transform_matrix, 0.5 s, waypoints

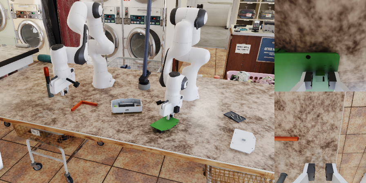R 620 -321 202, 0 0 -100, 100 -2 0, 17. L 428 296 31, 10 -2 -99, -91 40 -10, 24. Camera 1658 477 808, -85 -28 -44, -31 95 0
right matrix: 0.022 1.000 -0.001 0.620 1.000 -0.022 -0.003 -0.321 -0.003 -0.001 -1.000 0.202; gripper: 0.017
left matrix: -0.400 -0.910 0.103 0.428 -0.916 0.401 -0.019 0.296 -0.024 -0.102 -0.994 0.031; gripper: 0.024

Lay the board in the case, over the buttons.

left matrix: -0.402 -0.910 0.103 0.428 -0.915 0.402 -0.020 0.296 -0.023 -0.103 -0.994 0.041; gripper: 0.000
